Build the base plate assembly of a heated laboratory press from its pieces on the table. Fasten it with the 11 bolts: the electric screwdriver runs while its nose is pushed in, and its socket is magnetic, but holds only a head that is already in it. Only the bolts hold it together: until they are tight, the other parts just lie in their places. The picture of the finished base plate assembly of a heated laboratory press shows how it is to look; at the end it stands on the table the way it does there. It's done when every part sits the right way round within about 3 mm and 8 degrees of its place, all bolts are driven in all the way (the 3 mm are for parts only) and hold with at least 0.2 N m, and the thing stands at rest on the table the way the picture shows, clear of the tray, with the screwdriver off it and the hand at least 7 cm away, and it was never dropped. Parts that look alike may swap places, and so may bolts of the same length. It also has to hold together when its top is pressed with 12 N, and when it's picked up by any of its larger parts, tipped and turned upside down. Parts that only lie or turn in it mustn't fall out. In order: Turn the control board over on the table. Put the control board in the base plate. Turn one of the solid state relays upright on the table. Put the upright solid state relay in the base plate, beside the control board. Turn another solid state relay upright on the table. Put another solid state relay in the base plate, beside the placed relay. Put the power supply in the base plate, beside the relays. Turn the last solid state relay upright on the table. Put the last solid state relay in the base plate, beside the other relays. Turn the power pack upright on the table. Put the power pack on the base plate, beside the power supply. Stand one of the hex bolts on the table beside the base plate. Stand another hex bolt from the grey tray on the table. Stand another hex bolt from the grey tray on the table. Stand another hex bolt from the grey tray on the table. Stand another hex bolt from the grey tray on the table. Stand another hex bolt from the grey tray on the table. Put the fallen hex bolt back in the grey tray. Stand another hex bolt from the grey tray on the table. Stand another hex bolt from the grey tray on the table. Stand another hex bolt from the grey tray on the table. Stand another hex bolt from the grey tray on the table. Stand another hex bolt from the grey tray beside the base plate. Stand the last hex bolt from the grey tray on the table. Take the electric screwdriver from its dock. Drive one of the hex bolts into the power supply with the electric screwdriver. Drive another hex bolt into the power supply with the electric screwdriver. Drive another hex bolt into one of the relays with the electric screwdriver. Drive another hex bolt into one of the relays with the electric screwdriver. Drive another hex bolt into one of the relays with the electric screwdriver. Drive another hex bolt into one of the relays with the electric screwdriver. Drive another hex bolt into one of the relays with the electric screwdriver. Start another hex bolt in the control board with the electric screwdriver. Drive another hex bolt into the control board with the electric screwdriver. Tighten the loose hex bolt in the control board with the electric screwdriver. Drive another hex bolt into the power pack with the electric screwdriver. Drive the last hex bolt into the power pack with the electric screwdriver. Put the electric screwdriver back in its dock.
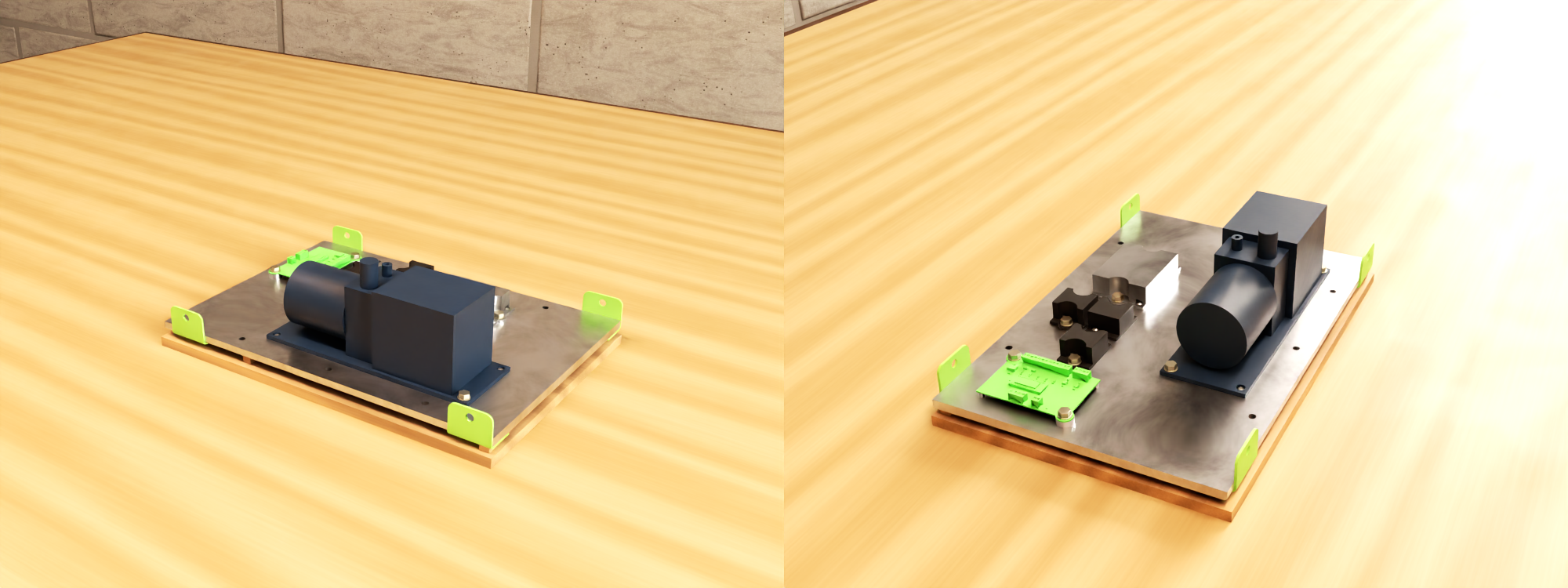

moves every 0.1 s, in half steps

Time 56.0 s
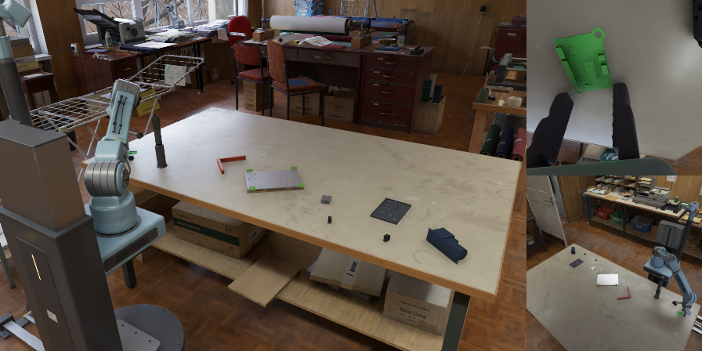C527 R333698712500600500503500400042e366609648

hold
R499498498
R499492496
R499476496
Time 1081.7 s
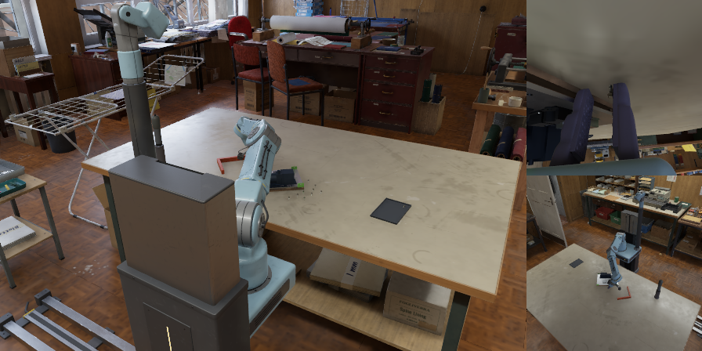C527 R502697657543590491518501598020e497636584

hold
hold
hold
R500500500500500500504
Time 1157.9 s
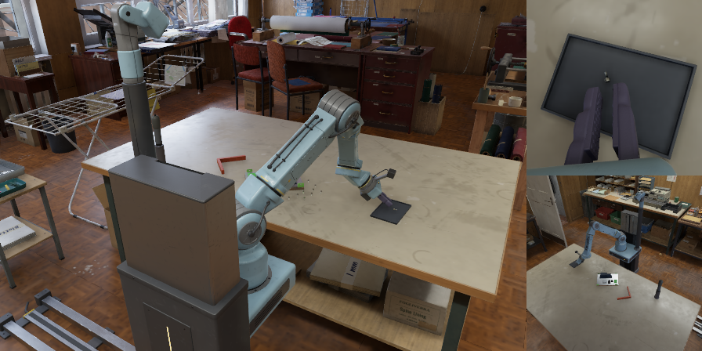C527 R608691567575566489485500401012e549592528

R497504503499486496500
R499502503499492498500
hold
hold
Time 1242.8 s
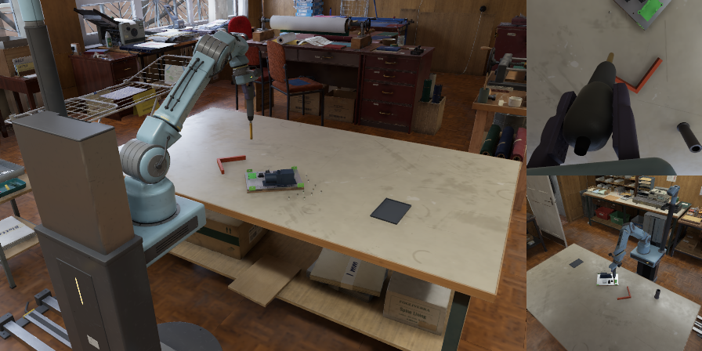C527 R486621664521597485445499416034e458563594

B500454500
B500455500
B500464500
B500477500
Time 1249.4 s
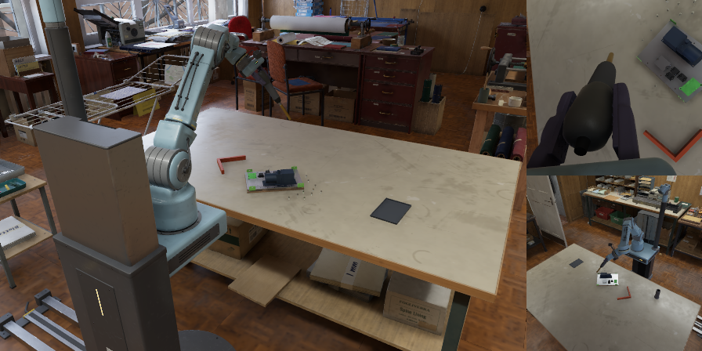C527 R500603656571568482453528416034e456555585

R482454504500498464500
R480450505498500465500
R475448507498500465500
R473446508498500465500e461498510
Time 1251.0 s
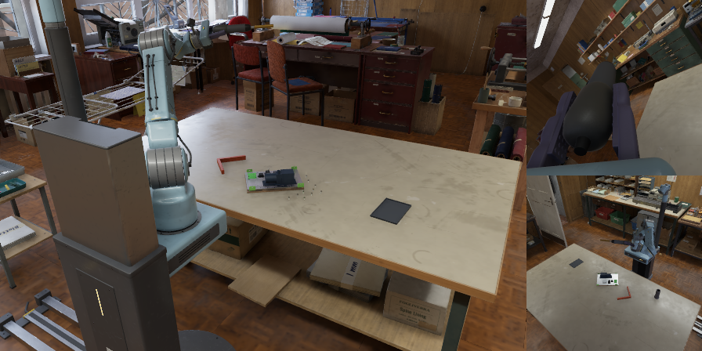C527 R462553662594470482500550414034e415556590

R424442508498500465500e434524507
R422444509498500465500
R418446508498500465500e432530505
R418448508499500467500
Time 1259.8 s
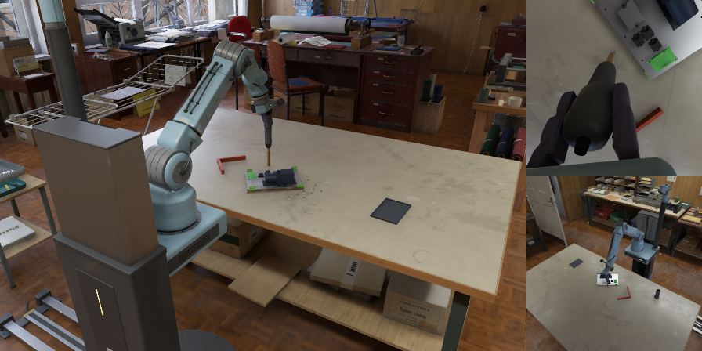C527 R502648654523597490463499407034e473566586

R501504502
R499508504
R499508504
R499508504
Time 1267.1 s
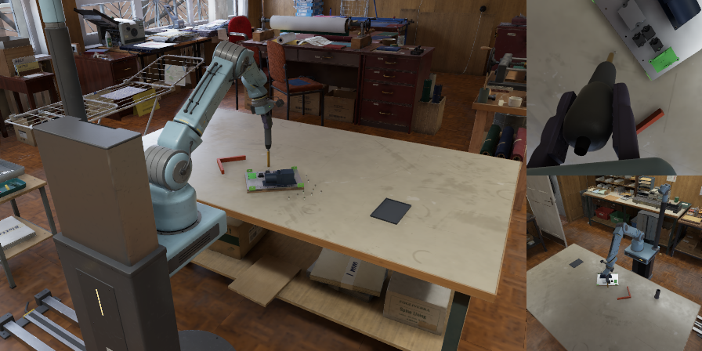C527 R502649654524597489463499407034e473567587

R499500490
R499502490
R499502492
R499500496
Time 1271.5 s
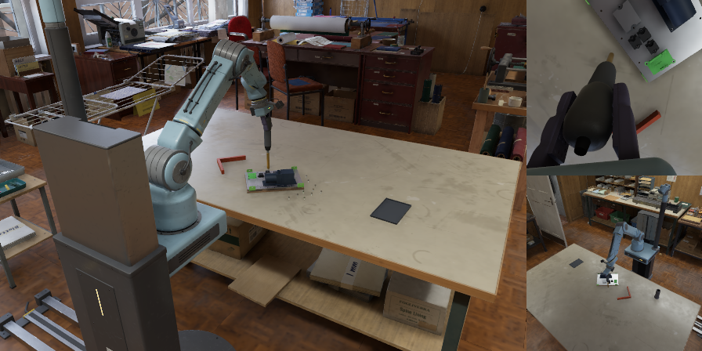C527 R502650652524597489463499407034e473566586

R500506500
hold
hold
hold
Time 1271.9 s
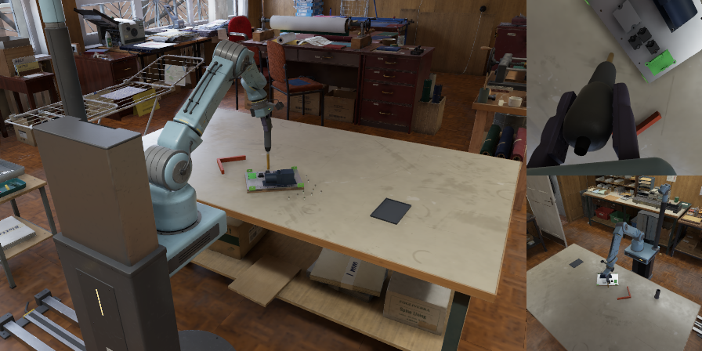C527 R502651652524597489463499407034e473566586

hold
hold
hold
hold
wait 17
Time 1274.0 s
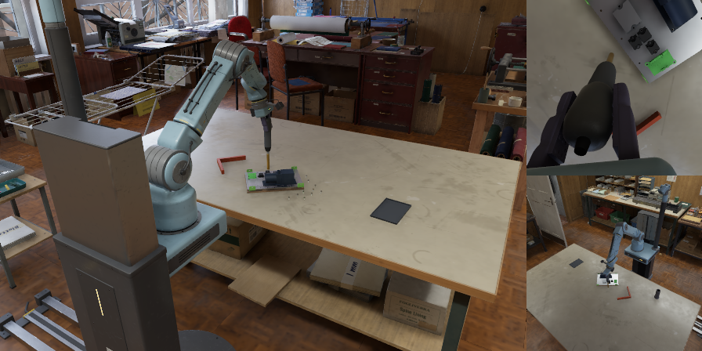C527 R502651652524597489463499407034e473566586

hold
R500494500
R502488499
R506478494
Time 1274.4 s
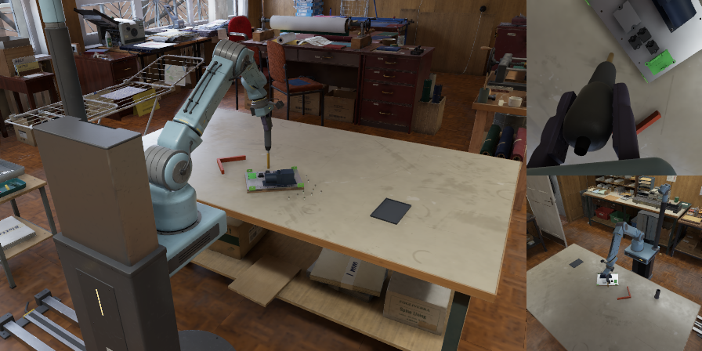C527 R502650652524597489463499407034e473566586

R514468485
R528466471
R545470459
R556482448503500501500
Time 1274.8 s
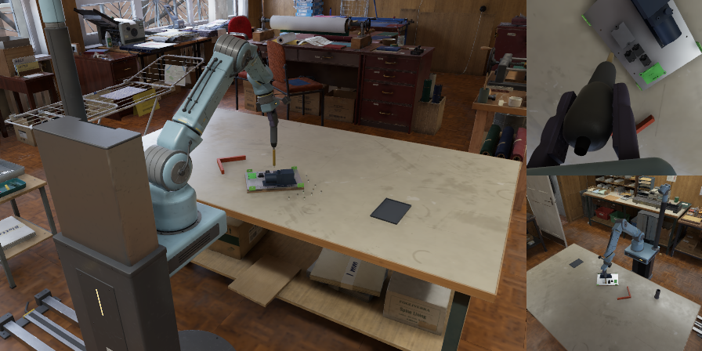C527 R508644646524597489463499407034e475561580

R555494446
R542504457
R528508473
R514504486
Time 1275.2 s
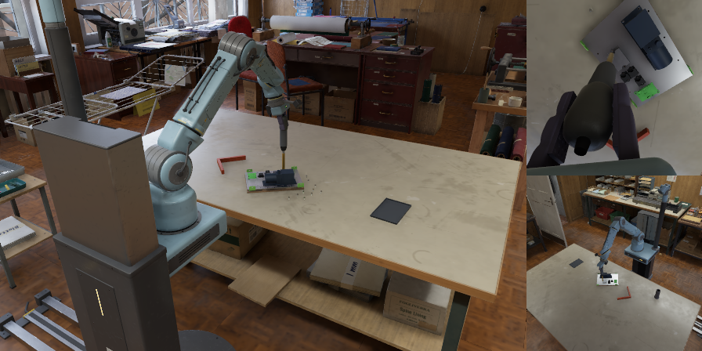C527 R518645637523597490463500407034e479559574

R504500494
hold
hold
hold
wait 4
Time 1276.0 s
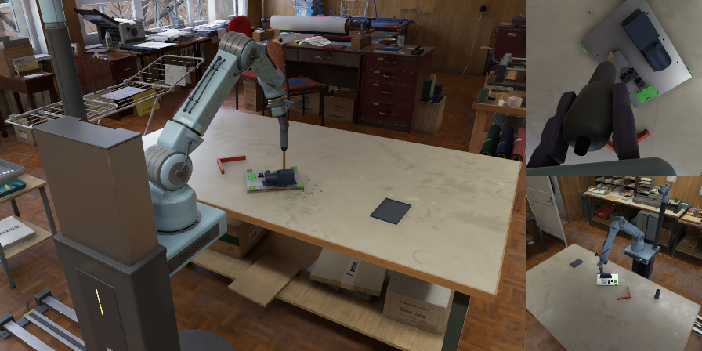C527 R518645636523597490463500407034e479558574

hold
hold
hold
hold
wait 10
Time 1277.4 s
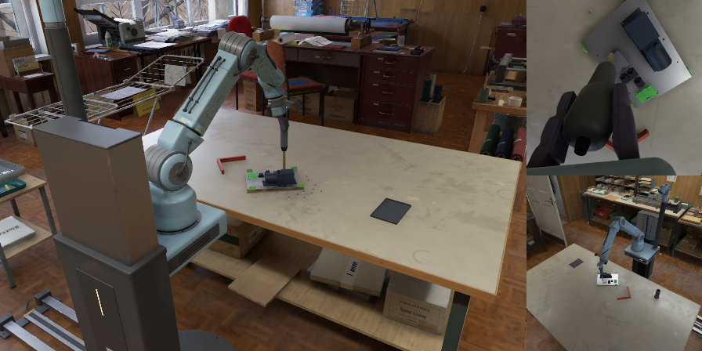C527 R518645636523597490463500407034e479558574

hold
hold
hold
hold
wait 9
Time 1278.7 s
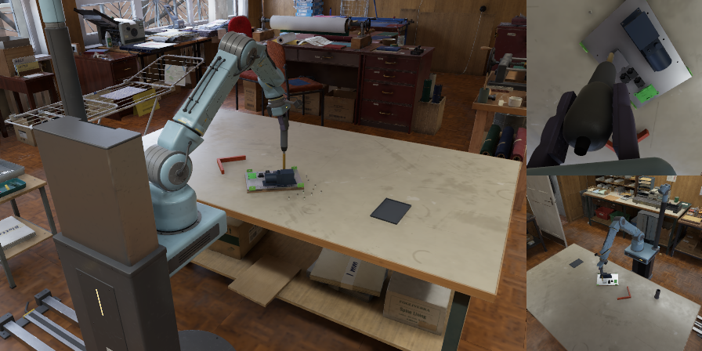C527 R518645636523597490463500407034e479558574

hold
hold
hold
hold
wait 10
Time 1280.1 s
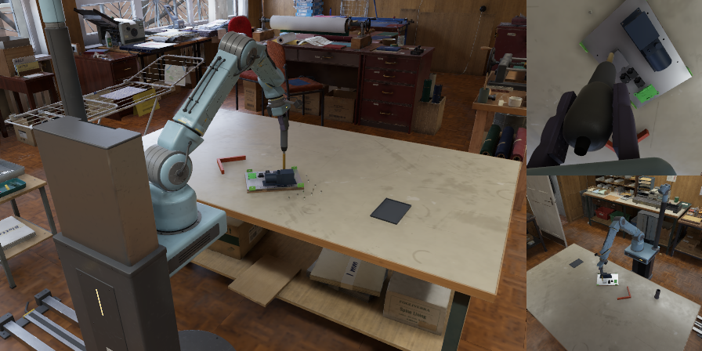C527 R518645636523597490463500407034e479558574

hold
hold
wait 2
R500500500
R500502500
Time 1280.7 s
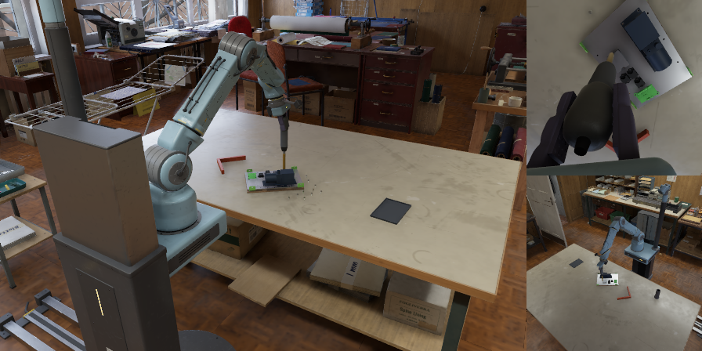C527 R518645636523597490463500407034e479559574

R500506500
R500506500
R500504500
R500502500
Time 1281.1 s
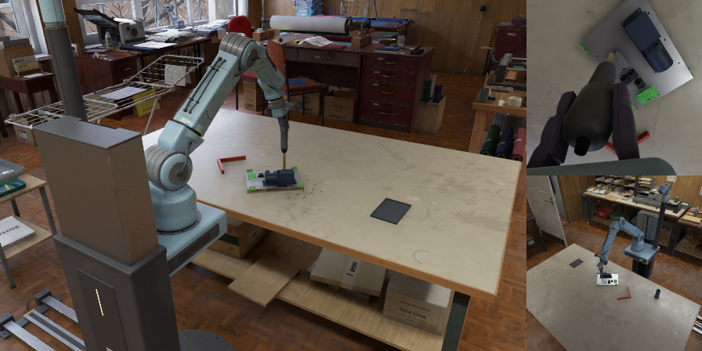C527 R518647636523597490463500407034e480559574

hold
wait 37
R502498499
hold
hold
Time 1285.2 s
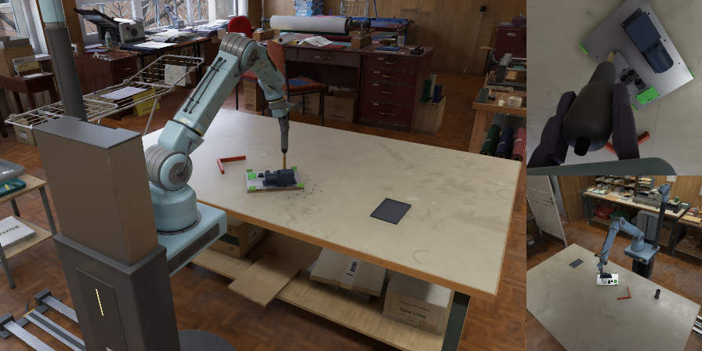C527 R518647636523597490463500407034e480559574

hold
hold
hold
hold
hold
hold
R500496500
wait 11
R498498501
hold
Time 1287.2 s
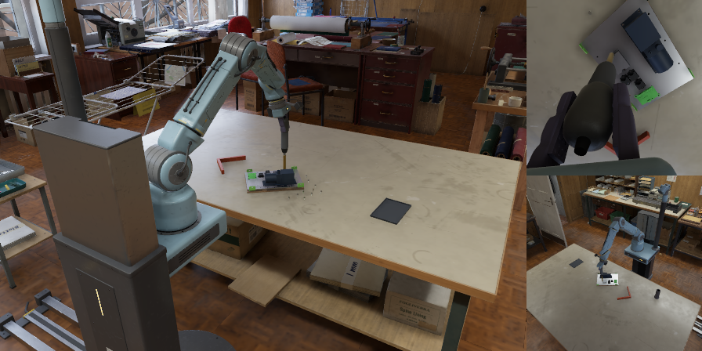C527 R518647636523597490463500407034e480559574

hold
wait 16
R500502500
R500508500e504512499
R500512500
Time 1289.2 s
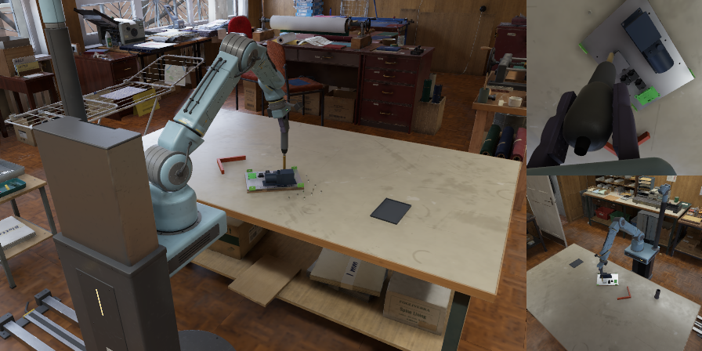C527 R518648636523597490463500407034e480560574

hold
R500500500
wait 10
R500500500
hold
hold
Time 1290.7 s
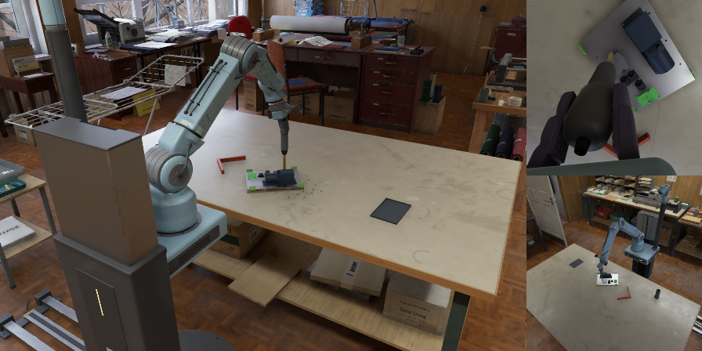C527 R518648636523597490463500407034e480561574

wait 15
R500502500
R500506500
hold
R500506500
R500506500
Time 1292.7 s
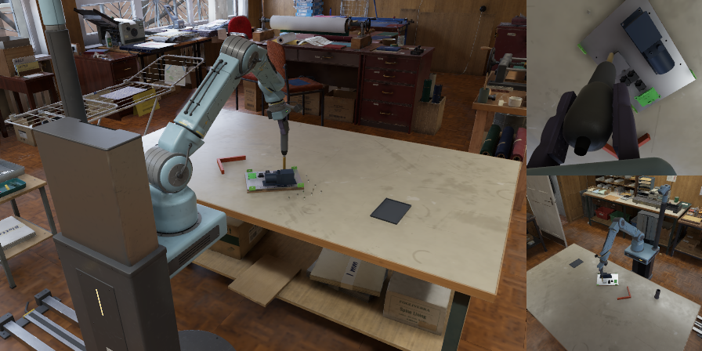C527 R518649636523597490463500407034e480561574

hold
R500508500
hold
hold
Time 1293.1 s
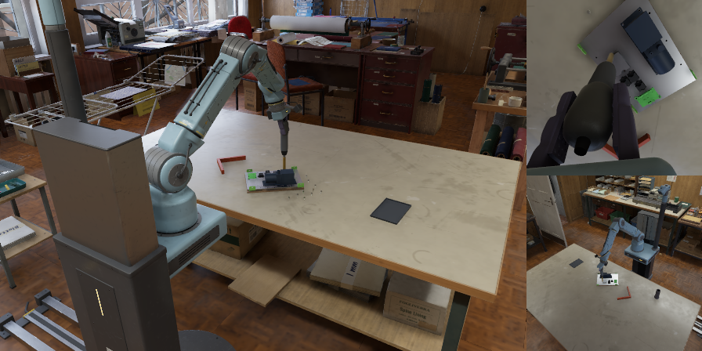C527 R518649636523597491463500407034e480561574

hold
R501508502
hold
hold
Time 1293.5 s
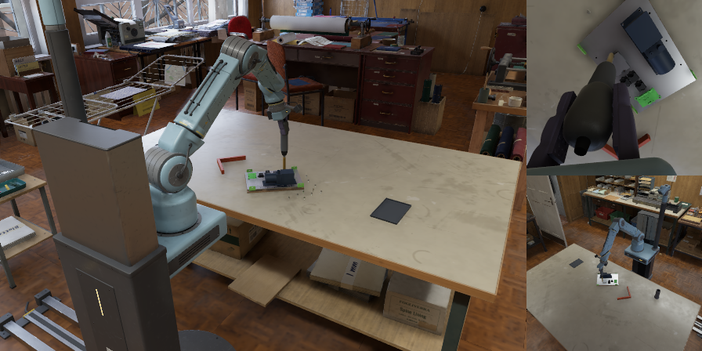C527 R518649636523597490463499407034e481561574

hold
R500508500
hold
hold
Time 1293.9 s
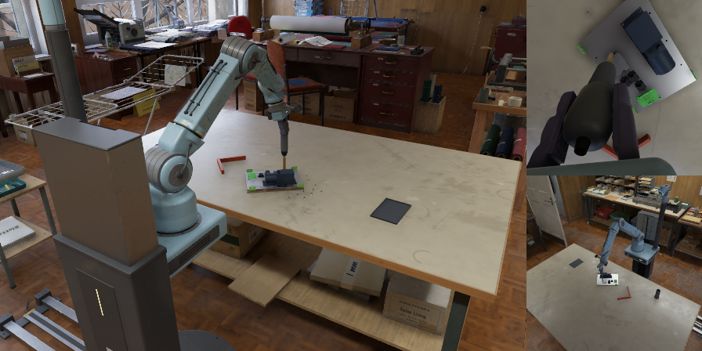C527 R518650636523597490463500407034e481561574

hold
R500508500
hold
hold
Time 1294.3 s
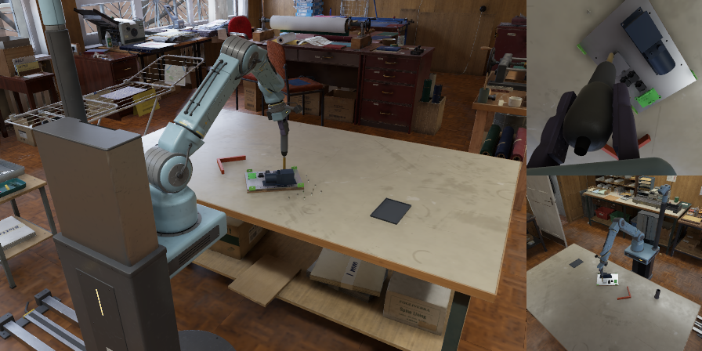C527 R518650636523597490463500407034e481561574

R500508500
hold
hold
R501508502
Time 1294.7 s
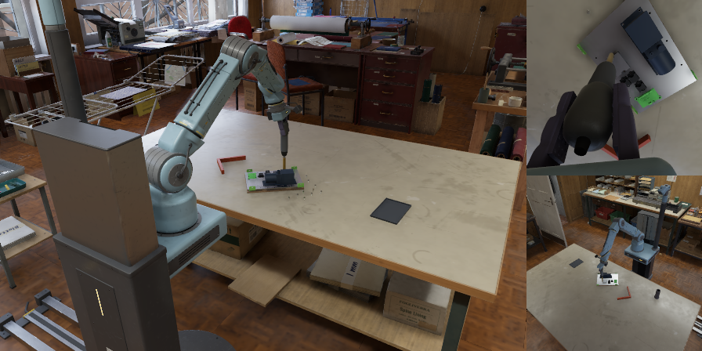C527 R518650636523597490463500407034e481561574

hold
hold
R500508500
hold
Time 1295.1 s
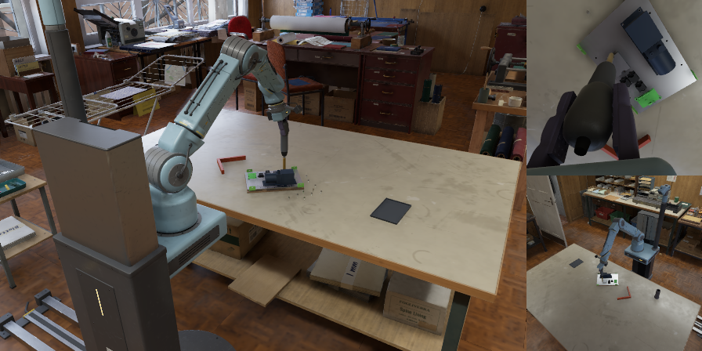C527 R518650636523597490463500407034e481562575

hold
R500508500
hold
hold
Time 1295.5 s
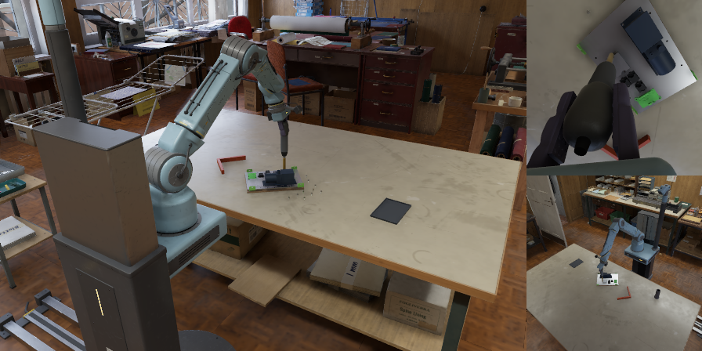C527 R518650636523597491463500407034e481562574

hold
hold
R501510502
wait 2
R500508500
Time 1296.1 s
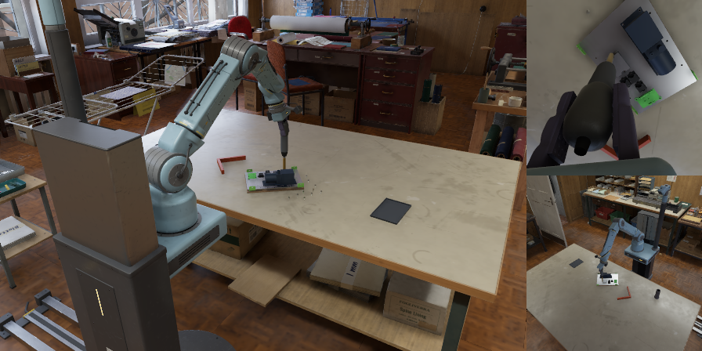C527 R518650636523597490463500407034e481562575

hold
Re462498524
hold
hold
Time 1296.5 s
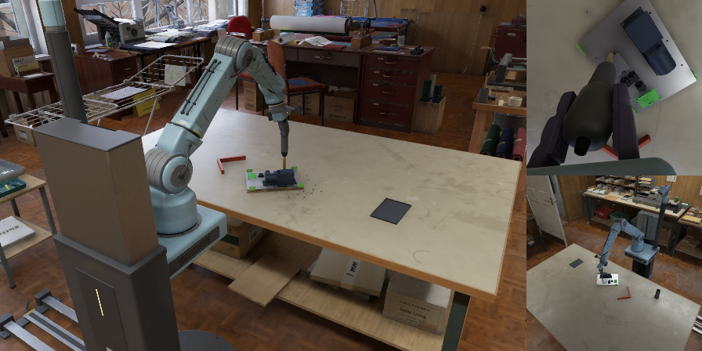C527 R518650636524597490463500407034e476561577

hold
hold
hold
hold
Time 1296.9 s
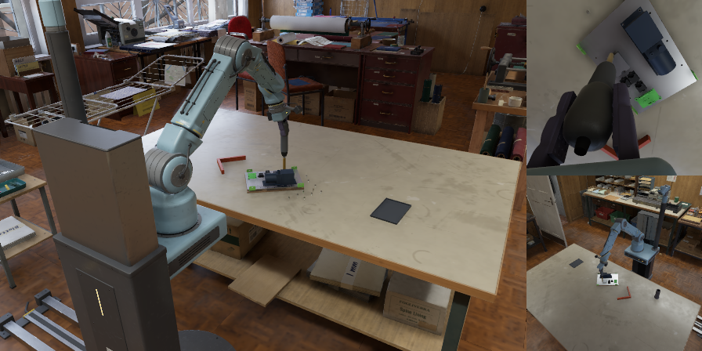C527 R518650636523597490463500407034e476561577

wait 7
R502504499
R503498501
R504498501
hold
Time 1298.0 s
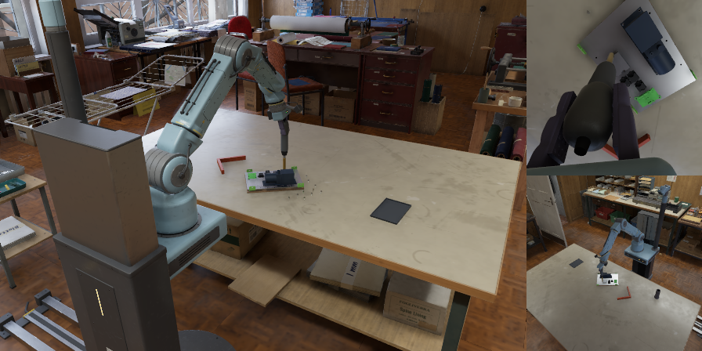C527 R518649636523597490463499407034e476561577

R502506499
R502512499
R502514499
hold
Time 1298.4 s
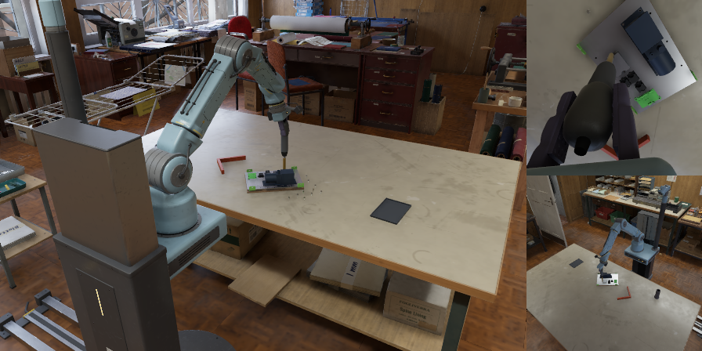C527 R518650636523597491464500407034e476561577

hold
hold
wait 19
R503506501
R503504501
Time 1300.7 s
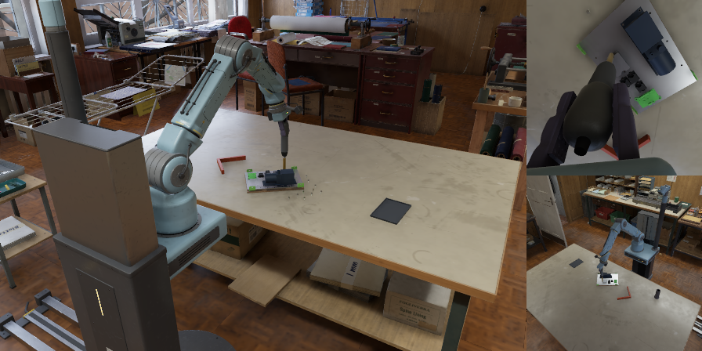C527 R518650636523597490463500407034e476561577

R500500500
R500496500
R500494500
R500488500
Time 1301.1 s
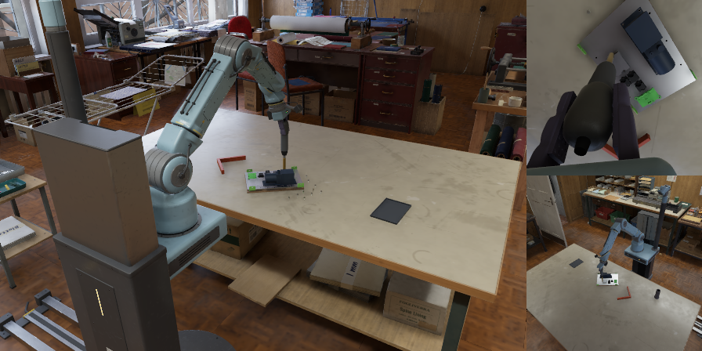C527 R518649636523597490463500407034e476561577

R500474500
R499460498
R497458499
R500460500
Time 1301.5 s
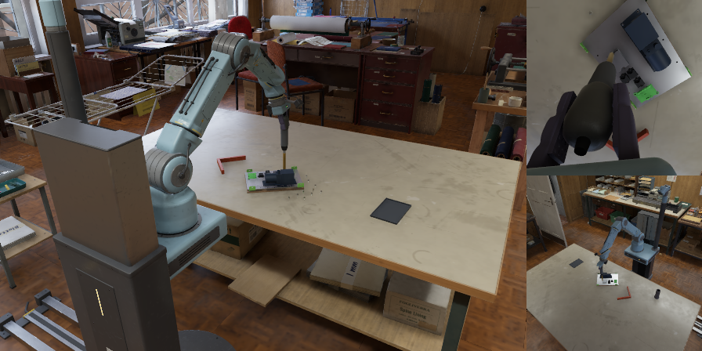C527 R518643636523597490463500407034e474558575

R500468500
R501480502
hold
hold
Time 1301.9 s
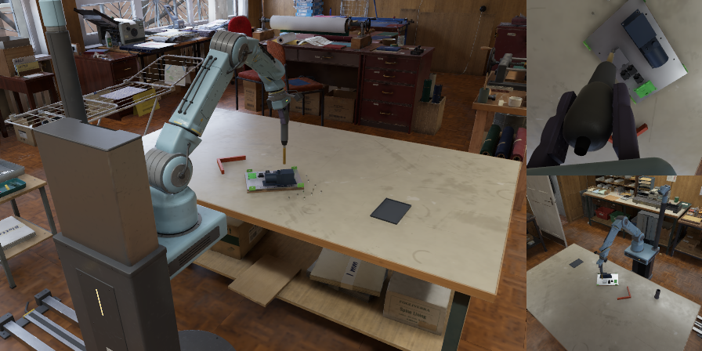C527 R518638636523597490463500407034e473557574

hold
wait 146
R502498499
R513502500500498500500
R528508501500494500500
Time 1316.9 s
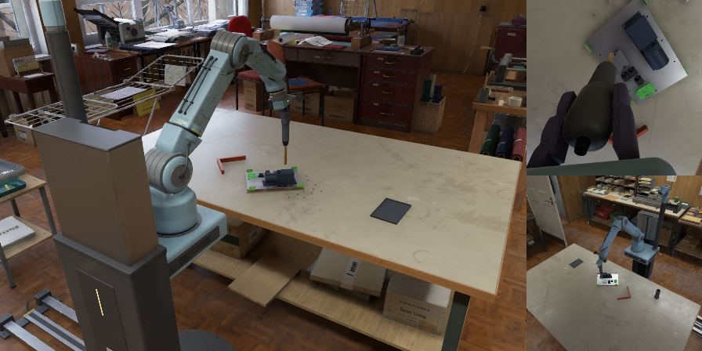C527 R520639636523597490464499407034e474557574

R552516503500490500500
R573526502500484500500
R579532501500484500500
R575534503502484499500
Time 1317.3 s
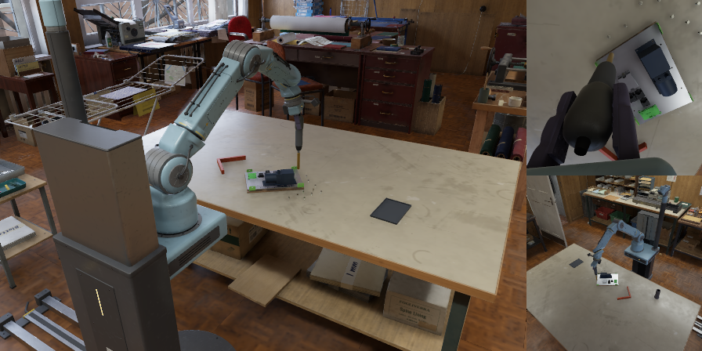C527 R536645637524597493475499403034e482565576

R556528503502488499500
R532518501500492500500
R513508500
hold
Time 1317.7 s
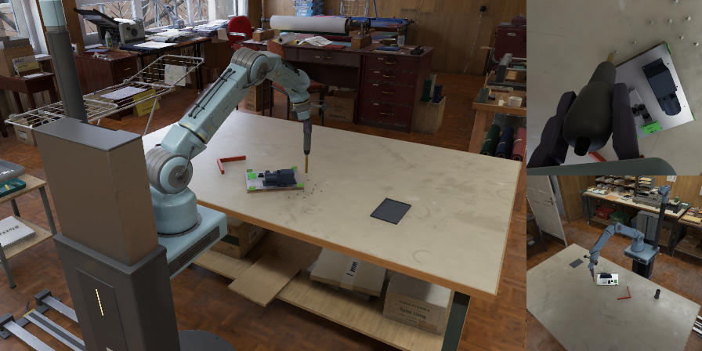C527 R542649637524597494480499402034e488570576

R500498500
hold
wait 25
R499498496
R500498494
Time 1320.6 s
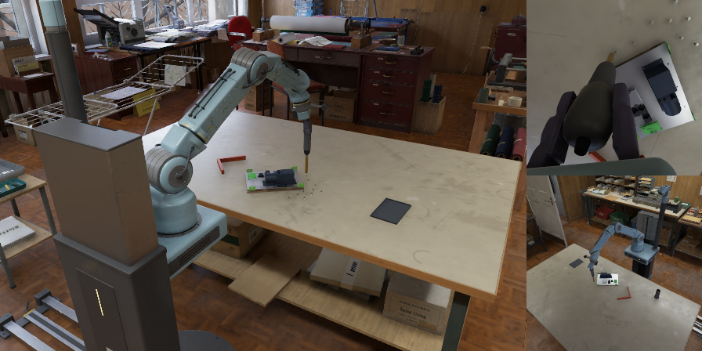C527 R542649637524597494480499402034e488570576

R500500489
R500502489
R499502492
R498500494
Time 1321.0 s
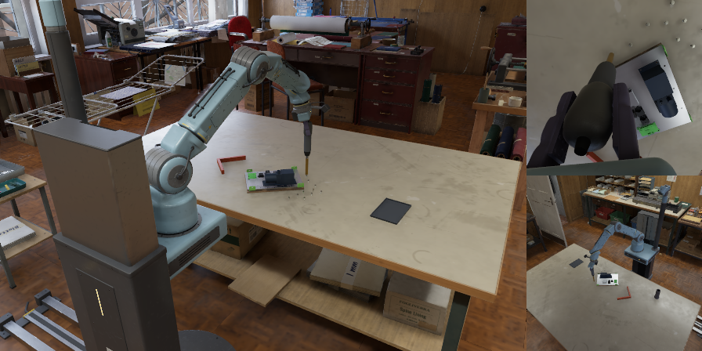C527 R542650635524597494480499402034e488569575

hold
hold
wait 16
R500500500
R500504500
